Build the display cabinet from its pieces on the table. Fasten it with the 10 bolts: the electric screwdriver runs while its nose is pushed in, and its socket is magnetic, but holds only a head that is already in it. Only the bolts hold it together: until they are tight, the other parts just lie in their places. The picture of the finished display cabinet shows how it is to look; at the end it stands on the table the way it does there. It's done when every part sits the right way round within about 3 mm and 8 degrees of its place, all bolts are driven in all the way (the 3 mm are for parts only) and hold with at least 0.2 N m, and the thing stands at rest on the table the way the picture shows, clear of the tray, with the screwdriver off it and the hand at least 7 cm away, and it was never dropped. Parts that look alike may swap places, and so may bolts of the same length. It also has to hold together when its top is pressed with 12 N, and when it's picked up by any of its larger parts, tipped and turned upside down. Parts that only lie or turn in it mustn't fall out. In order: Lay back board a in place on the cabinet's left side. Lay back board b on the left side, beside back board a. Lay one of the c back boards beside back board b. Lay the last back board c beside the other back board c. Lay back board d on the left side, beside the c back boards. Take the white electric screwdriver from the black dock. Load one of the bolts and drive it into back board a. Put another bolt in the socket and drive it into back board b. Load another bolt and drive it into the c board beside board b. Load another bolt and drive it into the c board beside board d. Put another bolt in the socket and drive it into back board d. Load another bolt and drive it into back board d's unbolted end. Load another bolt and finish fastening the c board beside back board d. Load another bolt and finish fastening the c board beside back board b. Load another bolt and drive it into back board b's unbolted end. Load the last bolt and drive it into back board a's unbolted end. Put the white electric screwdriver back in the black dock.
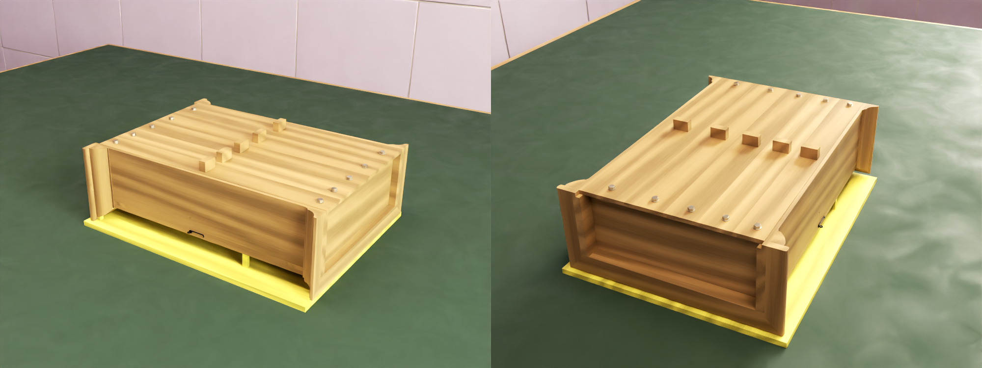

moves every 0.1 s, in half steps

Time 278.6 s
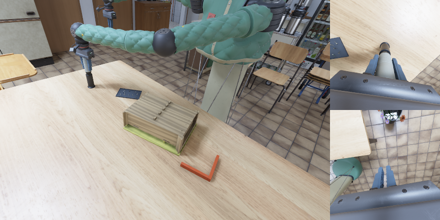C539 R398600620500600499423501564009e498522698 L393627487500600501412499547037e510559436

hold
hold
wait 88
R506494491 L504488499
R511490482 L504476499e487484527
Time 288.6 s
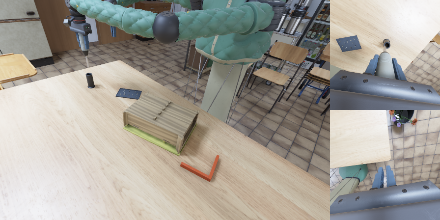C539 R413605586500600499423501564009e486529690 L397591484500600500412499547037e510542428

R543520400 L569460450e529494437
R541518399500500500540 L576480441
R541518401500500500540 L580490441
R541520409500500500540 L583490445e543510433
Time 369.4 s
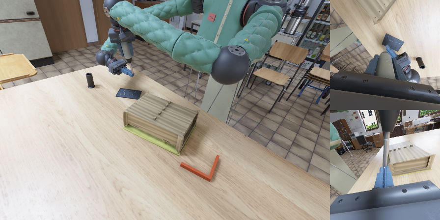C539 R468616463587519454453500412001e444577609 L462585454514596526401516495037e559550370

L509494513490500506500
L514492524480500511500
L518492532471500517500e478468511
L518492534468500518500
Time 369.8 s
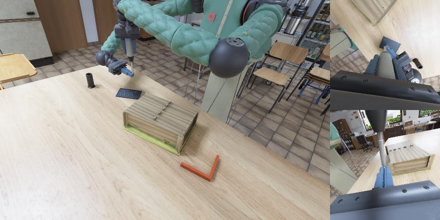C539 R467616463587519454453500412001e444577609 L465584460505599509400506493037e556545371

L516494527473504516500
L509500513485518509500
L504500501497532503500
L501498496501536502500
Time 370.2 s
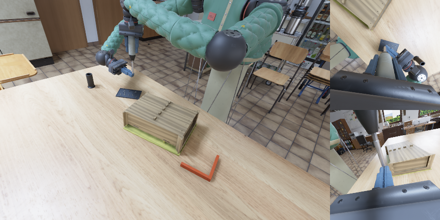C539 R467616463587519454453500412001e444577609 L466584462500600499400501509037e554541373

L502496499501536502500
L502496501499536502500
L502496501499538502500e498498501
L502498501499538502500
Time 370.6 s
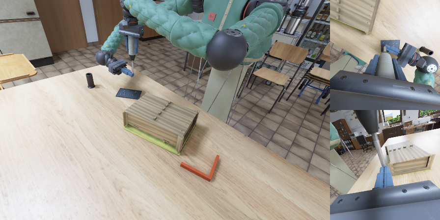C539 R467616463587519454453500412001e444577609 L466584462500600500407500537037e554540372

L504498499499536504500
L502498499499536502500
L502498499499534502500
L502498501499534502500
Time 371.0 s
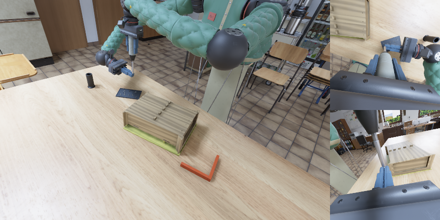C539 R467616463587519454453500412001e444577609 L466584462500600499420500561037e554539372

L502498499499536502500
L502498499501538502500
L502498499501536502500
L502498499499534502500e495498503
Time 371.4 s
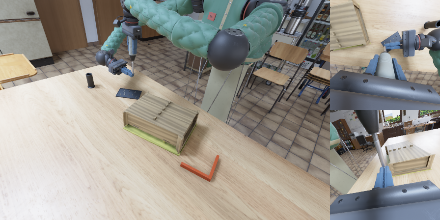C539 R468616463587519454453500412001e444577609 L466584462500600500438500578037e554539372

L502498501499536502500
L502498501499536502500
L504496501499532502500
L504498501499518502500
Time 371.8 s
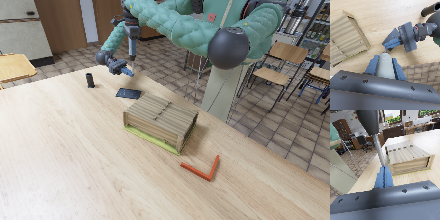C539 R467616463587519454453500412001e444577609 L466584462499600500461500592037e554538372

hold
hold
L501496502
hold
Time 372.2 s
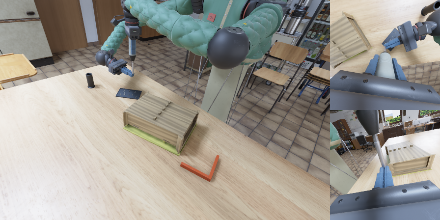C539 R468616463587519454453500412001e444577609 L466584462500600499463500593037e554538372

hold
hold
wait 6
L504494499
hold
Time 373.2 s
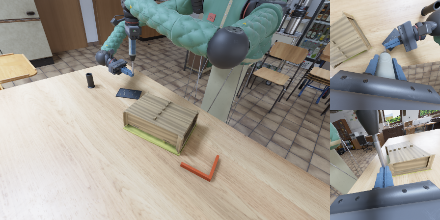C539 R467616463587519454453500412001e444577609 L466584462500600499463500593037e554538372

hold
L502494501
hold
hold
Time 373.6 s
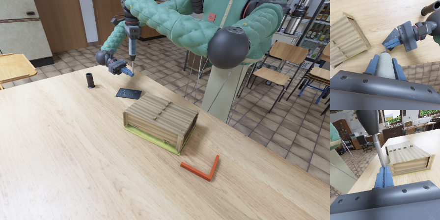C539 R468616463587519454453500412001e444578609 L467584462499600499463500593037e554538372

hold
hold
hold
L502492499
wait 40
L504496499
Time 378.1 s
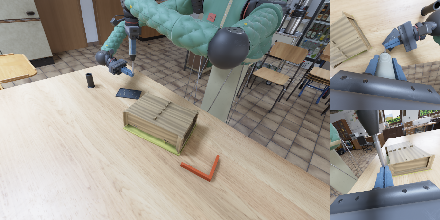C539 R467616463587518454453500412001e444578609 L466584462499600500463500593037e554538372

L504498499
hold
R502498501500500500514
R502498501500500500508
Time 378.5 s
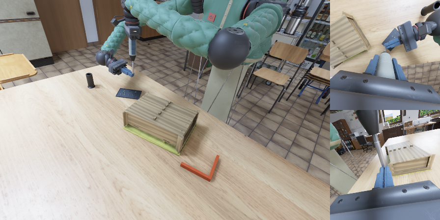C539 R468616463587519454453500412008e444578609 L467584462499600500463500593037e555538372

hold
hold
hold
hold
R502496501 L504494499
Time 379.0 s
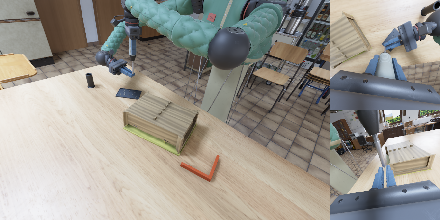C539 R467616463587519454453500412009e444578609 L467584462499600500463500593037e555538372

R493496504 L509486496
R480496511 L513480491
R470500519501502502500 L517478482
R468508520504506507500 L520480472500496500500
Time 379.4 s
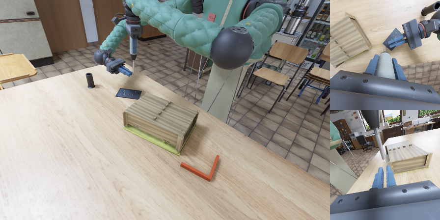C539 R463617466586519453452500412009e444577611 L469582460499600500463500593037e557537370

R480526513513522520500e498474524 L517482459500490500500
R495540505522536533500 L512486447500484500500
R503542503529542539500 L506488438500478500500
R504540501533544538500 L500494432500474500500
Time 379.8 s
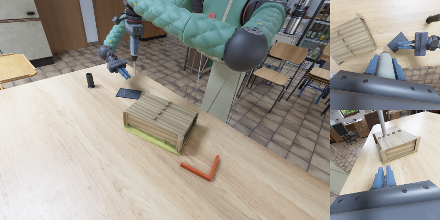C539 R461625467568544441434501425009e443567620 L471580449499600500452500588037e565536365

R499532502535542532500 L497498433500474500500
R499526502533538525500e475414479 L499502442500476500500e524502488
R499524504533536523500 L500504446500476500500
R498520506532534521500 L503504449499476502500
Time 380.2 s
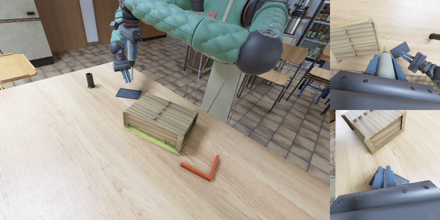C539 R461631467541568439416501446009e438548618 L470580437499600500438500578037e572536361

R498522508535534517500 L507506450499476502500
R498522508539536517500e482474442 L508504446500476500500
R498528508543540516500e487504439 L507508442500474500500e523508490
R497530510546542512500 L507514444500474500500
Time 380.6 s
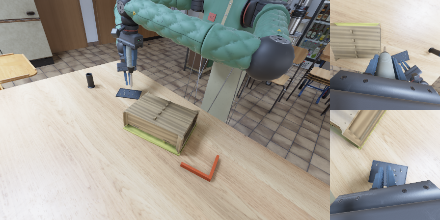C539 R460638469513588455403501474009e435539608 L471584424499600500423499563037e578538358

R497528510547544508500 L509516444500474500500
R501534513546542506500 L511524449500478500500
R501528513543538503500 L508520453500484500500
R503524511537532500500e493502417 L506518462498490499500
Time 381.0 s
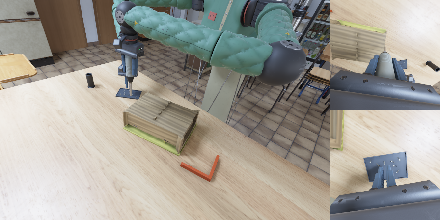C539 R459646471500599485400500505009e432538592 L472589412499600500413499549037e585540355

R506524510530524498500 L505516474498494501500e504510499
R507524506519516497500 L504514485
R503520503 L503508495
R505520505 L505512503
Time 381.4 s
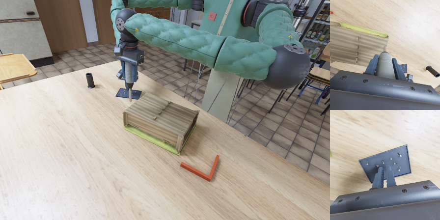C539 R459651472501600500402501518009e432539582 L472594407499600499412499547037e587542354

hold
R499498502
hold
hold
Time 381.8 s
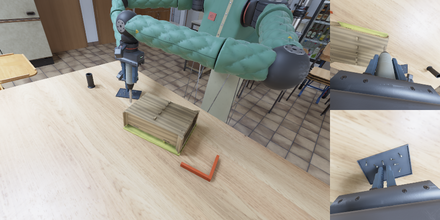C539 R459652472501600500402501518009e432539582 L472594407499600499412499547037e588542354

hold
hold
hold
hold
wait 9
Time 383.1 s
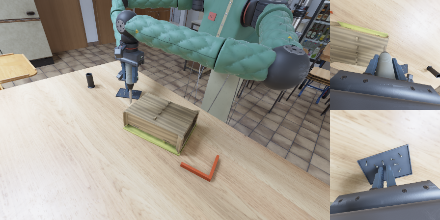C539 R459652472501600500402501518009e432539582 L472594407499600499412499547037e588542354

hold
hold
hold
hold
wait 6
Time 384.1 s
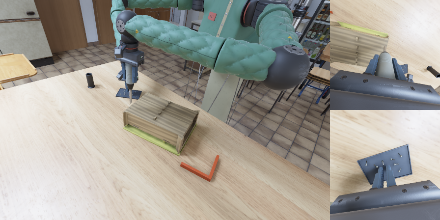C539 R459652472501600500402501518009e432539582 L472594407499600499412499547037e588542354

hold
hold
hold
hold
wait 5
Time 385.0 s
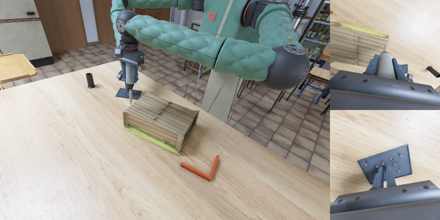C539 R459652472501600500402501518009e432539582 L472594407499600499412499547037e588542354

hold
hold
hold
hold
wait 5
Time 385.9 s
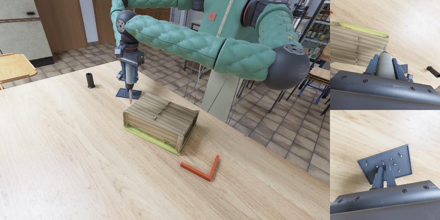C539 R459652472501600500402501518009e432539582 L472594407499600499412499547037e588542354

hold
hold
hold
hold
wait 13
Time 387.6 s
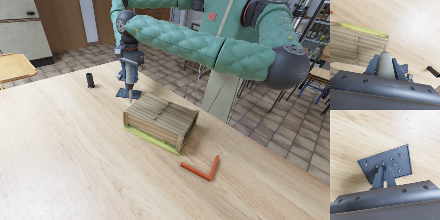C539 R459652472501600500402501518009e432539582 L472594407499600499412499547037e588542354

hold
hold
hold
hold
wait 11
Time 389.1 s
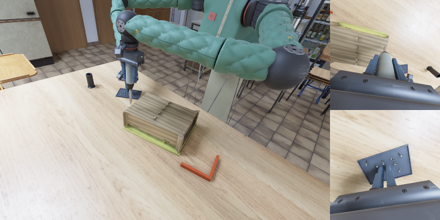C539 R459652472501600500402501518009e432539582 L472594407499600499412499547037e588542354

hold
hold
hold
hold
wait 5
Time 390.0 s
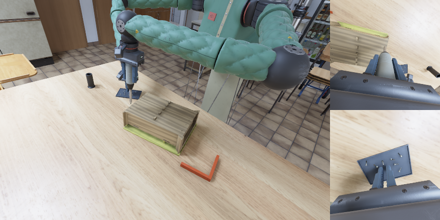C539 R459652472501600500402501518009e432539582 L472594407499600499412499547037e588542354

hold
hold
hold
hold
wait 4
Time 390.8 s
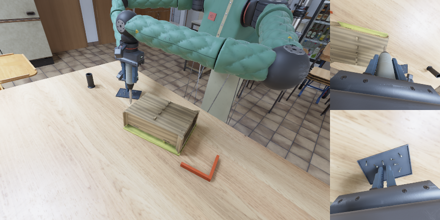C539 R459652472501600500402501518009e432539582 L472594407499600499412499547037e588542354

hold
hold
hold
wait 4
R502500499 L500498500
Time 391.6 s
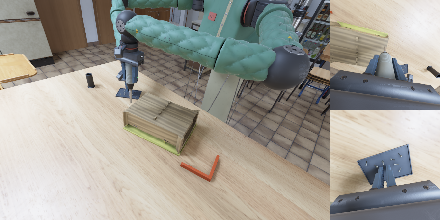C539 R459652472501600500402501518009e432539582 L472594407499600499412499547037e588542354

R503506495 L501504496
R504512493 L502512494
R504516493 L502516492
R503514497 L501512496
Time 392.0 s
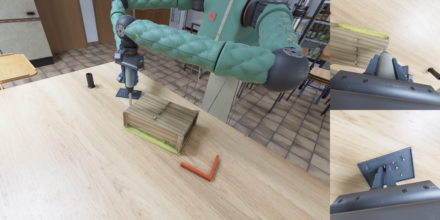C539 R460656470501600500402501518009e432541580 L472598406499600499412500547037e588544354

R501510502 L502508501
R501504502 L503504505
R501500502499500502491 L504500507
L501496502
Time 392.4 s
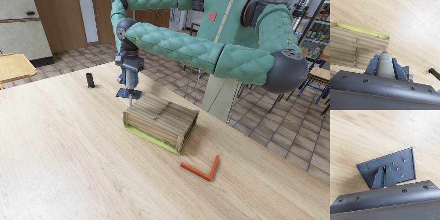C539 R460657470500600500402500518002e432542580 L472600406499600499412499547037e588545354

L497496497
L499496498
L506496500
L505494503
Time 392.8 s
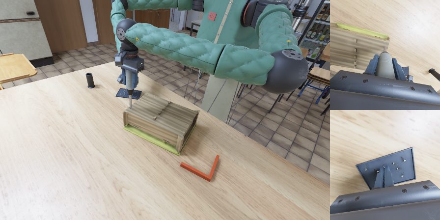C539 R459657470500600500402500518001e432542580 L472600406499600499412500547037e589545354

L498496508
L497496505
L499496498
L503496497
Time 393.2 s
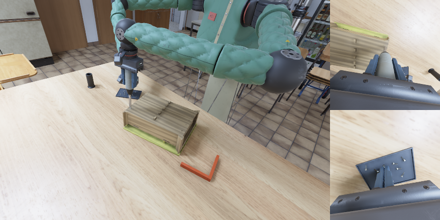C539 R460657470500600500402500518001e432542580 L472600406499600499412500547037e588545355

L508496502
L505496505
L497498505
L498498501
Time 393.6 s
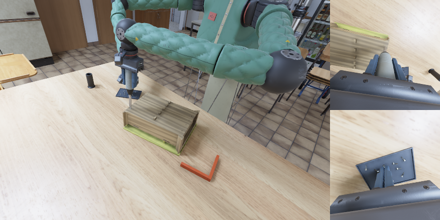C539 R460657470500600500402500518001e432542580 L472600406499600498412500547037e588545355

L502498499
L506498502
L505496505
L500496506
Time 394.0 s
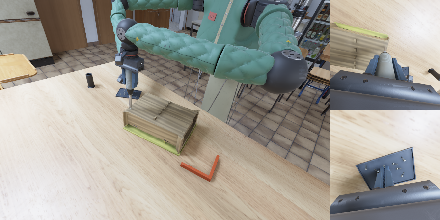C539 R460657470500600500402500518001e432542580 L472600406498600498412499547037e588545354

L496498501502500499500
L500498500
L506498500
hold
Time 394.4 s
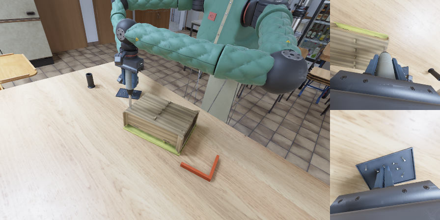C539 R460657470500600500402500518001e432542580 L472600406498600499412499547037e588545354

L501500504
hold
L501500504
hold
hold
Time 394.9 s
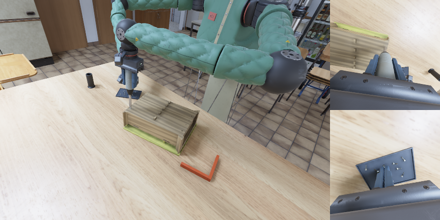C539 R460657470500600500402500518001e432542580 L472600406499600499412499547037e588545355

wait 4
L501498502
L501494502
L501492502
Le489498503
L503496505
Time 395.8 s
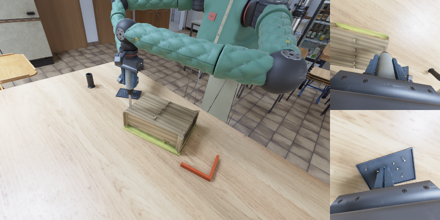C539 R459657470500600500402500518001e432543580 L472600406499600500412499547037e588545354

L505496505
L505498503
L503498497
L500500494
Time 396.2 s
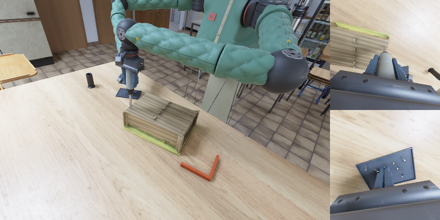C539 R459657470500600500402500518001e432543580 L472600406499600500412499547037e589545354

R502498501 L496498501
L496494507
L505494505
L509494498
